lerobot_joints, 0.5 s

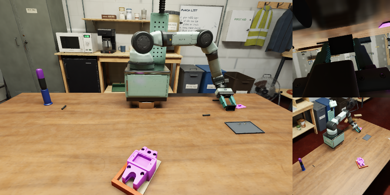R joints -97 80 3 71 -71 70 -30, 105 519 789, 86 1 -50, -1 100 0, 51. Camera 877 -56 1187, -91 6 -41, 5 100 3
{"j1.pos": -97.2, "j2.pos": 80.0, "j3.pos": 3.1, "j4.pos": 71.3, "j5.pos": -70.8, "j6.pos": 69.8, "j7.pos": -30.0, "grip.pos": 54}

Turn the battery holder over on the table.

{"j1.pos": -97.2, "j2.pos": 80.3, "j3.pos": 3.1, "j4.pos": 71.0, "j5.pos": -70.8, "j6.pos": 69.8, "j7.pos": -30.1, "grip.pos": 48}
